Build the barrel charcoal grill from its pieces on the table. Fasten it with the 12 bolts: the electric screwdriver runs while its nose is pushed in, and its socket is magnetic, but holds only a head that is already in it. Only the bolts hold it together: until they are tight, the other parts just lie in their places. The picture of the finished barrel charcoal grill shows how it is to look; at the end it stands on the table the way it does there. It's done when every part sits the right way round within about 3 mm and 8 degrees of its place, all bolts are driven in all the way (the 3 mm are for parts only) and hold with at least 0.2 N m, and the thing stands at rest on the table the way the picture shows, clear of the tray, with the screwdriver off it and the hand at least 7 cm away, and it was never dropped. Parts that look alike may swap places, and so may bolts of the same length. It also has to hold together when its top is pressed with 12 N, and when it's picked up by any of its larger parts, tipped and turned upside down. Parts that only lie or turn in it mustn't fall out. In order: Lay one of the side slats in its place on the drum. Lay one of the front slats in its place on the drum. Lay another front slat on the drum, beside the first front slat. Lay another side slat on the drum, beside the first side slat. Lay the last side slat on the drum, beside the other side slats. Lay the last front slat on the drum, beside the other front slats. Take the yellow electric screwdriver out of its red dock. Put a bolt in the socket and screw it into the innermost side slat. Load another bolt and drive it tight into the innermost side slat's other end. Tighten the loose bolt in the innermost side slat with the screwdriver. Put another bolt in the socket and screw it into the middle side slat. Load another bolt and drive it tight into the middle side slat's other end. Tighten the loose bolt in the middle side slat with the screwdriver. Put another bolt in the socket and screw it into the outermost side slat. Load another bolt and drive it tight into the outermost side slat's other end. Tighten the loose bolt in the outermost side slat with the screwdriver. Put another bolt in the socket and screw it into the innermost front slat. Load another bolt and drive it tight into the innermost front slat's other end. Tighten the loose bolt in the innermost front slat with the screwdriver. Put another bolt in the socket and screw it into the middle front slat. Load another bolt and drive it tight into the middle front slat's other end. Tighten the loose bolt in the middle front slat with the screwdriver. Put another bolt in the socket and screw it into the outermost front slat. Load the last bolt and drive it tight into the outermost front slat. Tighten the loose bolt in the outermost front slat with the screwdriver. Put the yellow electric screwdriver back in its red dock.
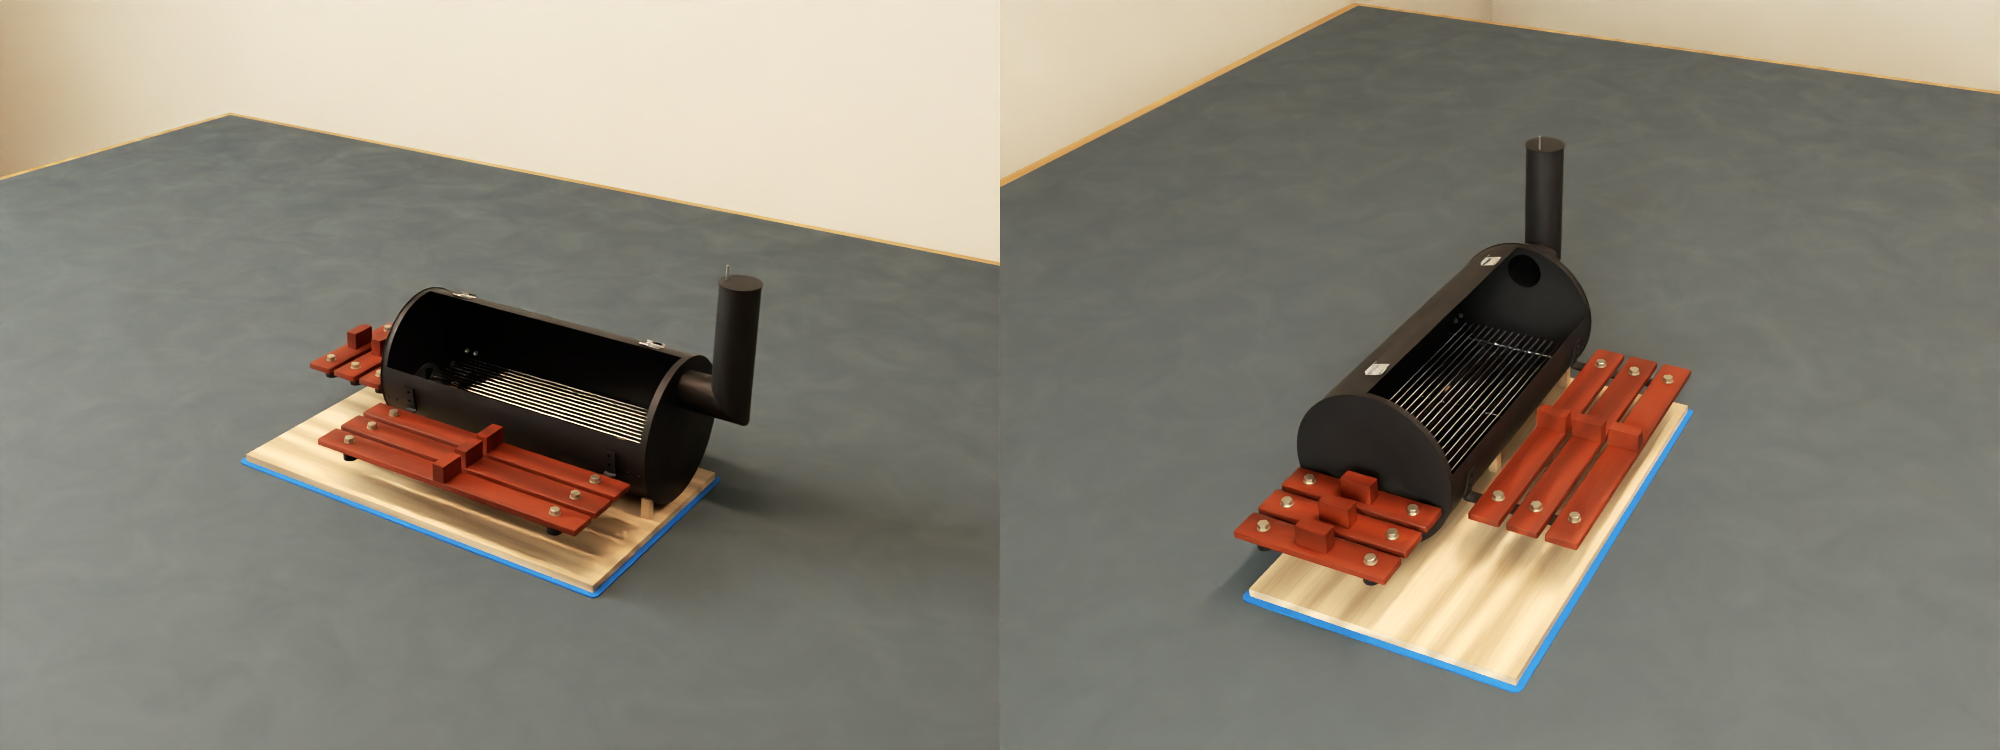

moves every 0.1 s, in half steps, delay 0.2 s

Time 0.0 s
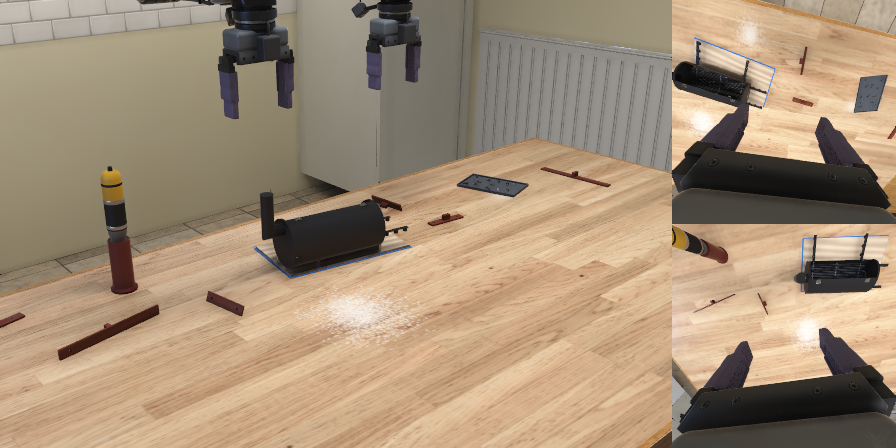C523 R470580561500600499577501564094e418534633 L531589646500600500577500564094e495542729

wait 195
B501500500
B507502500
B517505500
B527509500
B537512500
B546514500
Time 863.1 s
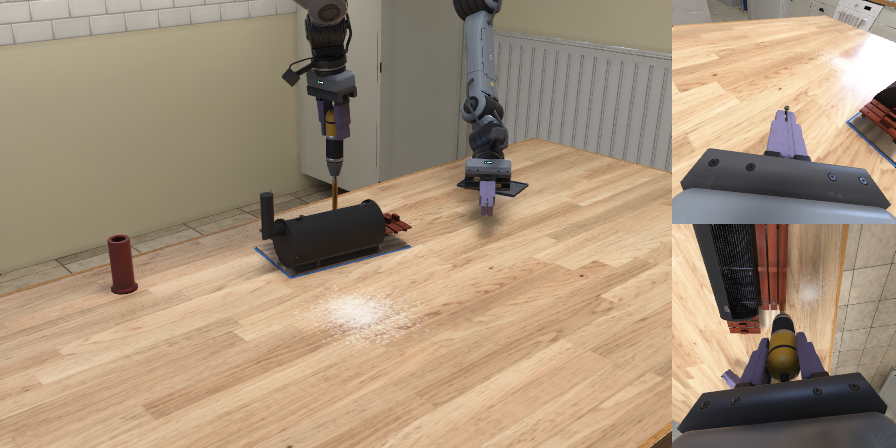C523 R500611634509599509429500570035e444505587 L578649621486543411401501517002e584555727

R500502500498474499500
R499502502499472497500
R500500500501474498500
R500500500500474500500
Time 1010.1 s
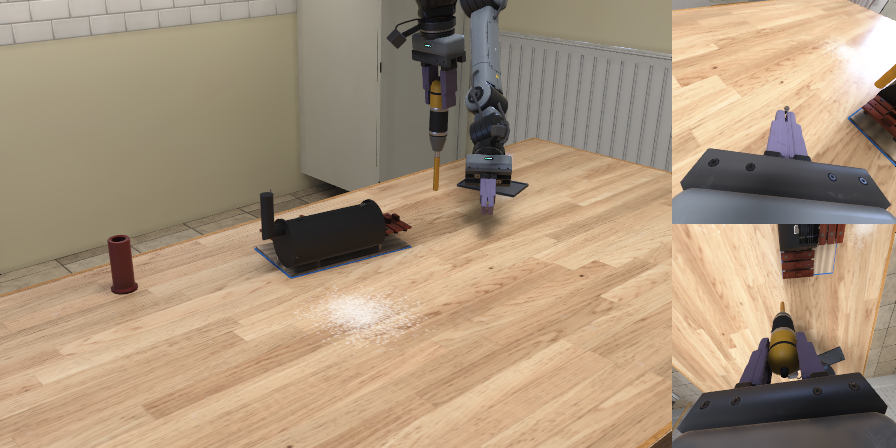C523 R554592618511599506447500585035e488491586 L578649622487552416401502516002e589554730

R584482509498554499500e567504533
R578496509498546499500
R568514507501534498500
R539526505501520498500
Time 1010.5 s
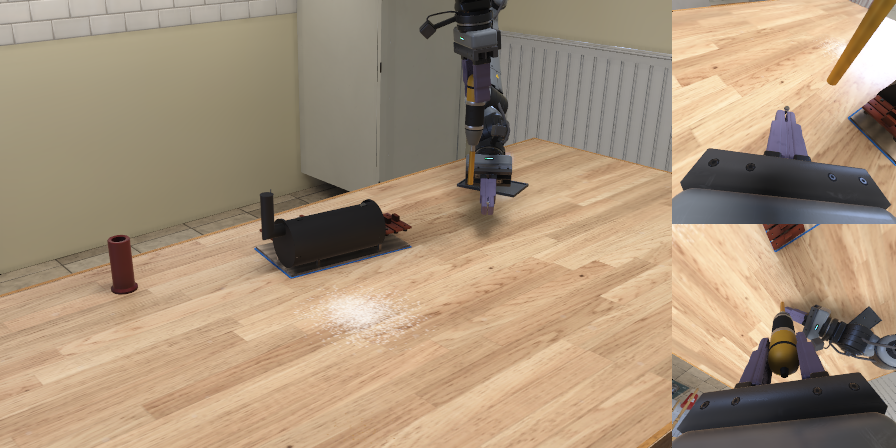C523 R573590620512599501483501599035e502493594 L578649621487552416401502516002e588553729

R513526501
R499520497
R499512497
hold
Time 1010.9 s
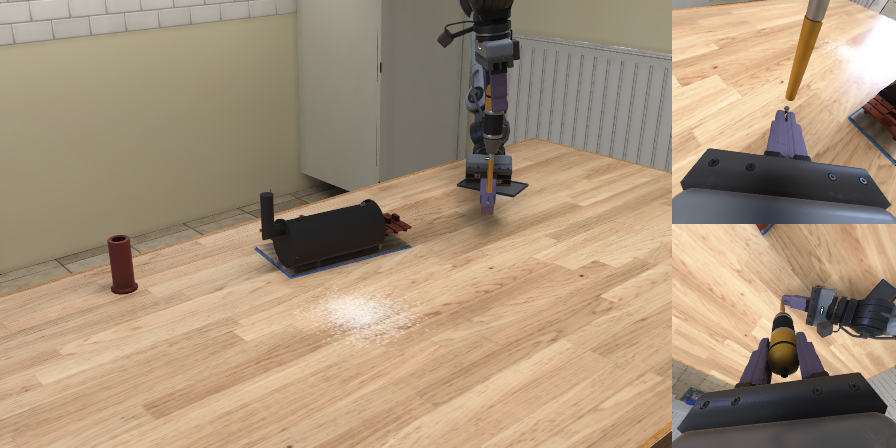C523 R578595621513599500492501600035e506498598 L578649622487552416401502516002e588554729

hold
hold
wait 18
R500504500
R500510500
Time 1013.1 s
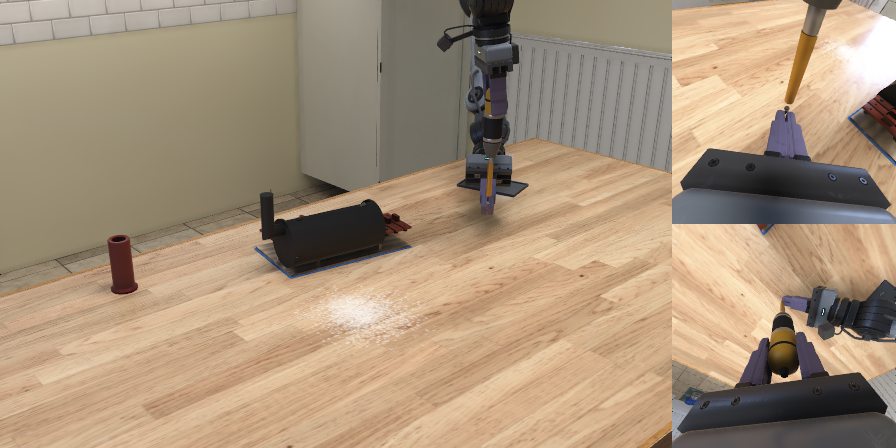C523 R578596621513599500491501600035e506498598 L578649622487552416401502516002e588554729

R500510500
R500508500 L500498500
R500506500
R500504500
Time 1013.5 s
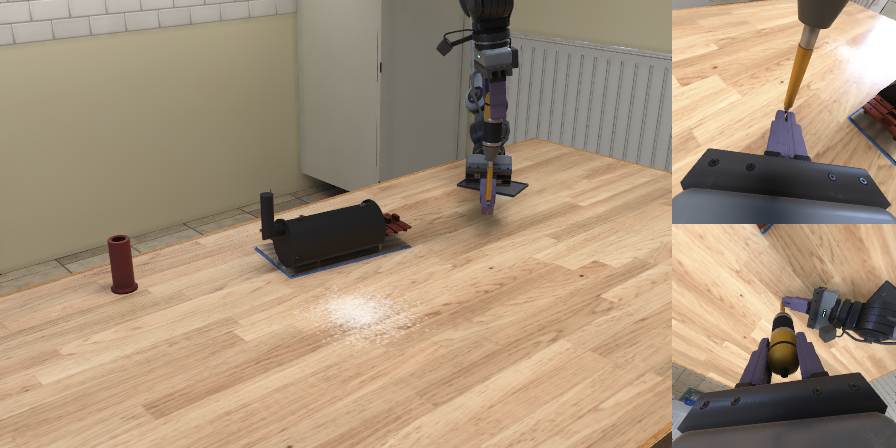C523 R578599621513599500491501600035e506500598 L578649622487552416401502516002e588554730

hold
R500500500
hold
R503500499
R502500501
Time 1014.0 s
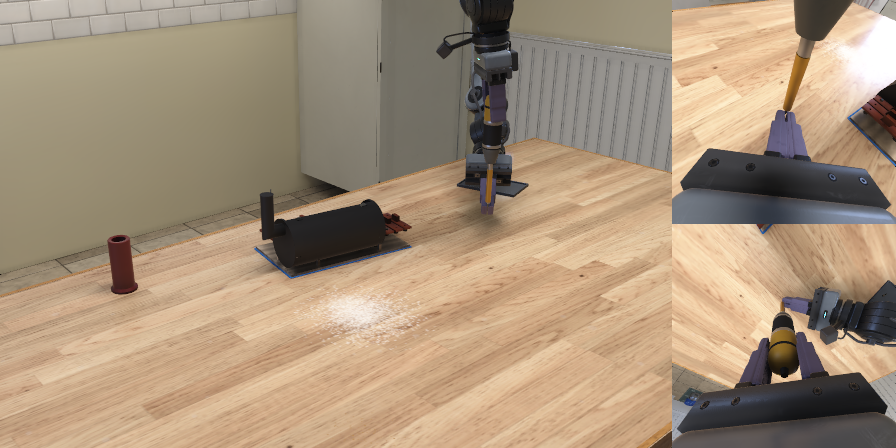C523 R578600621513599500491501600035e507500599 L578649622487552416401502516002e588554730

hold
R497500501
R496500500
R497500497
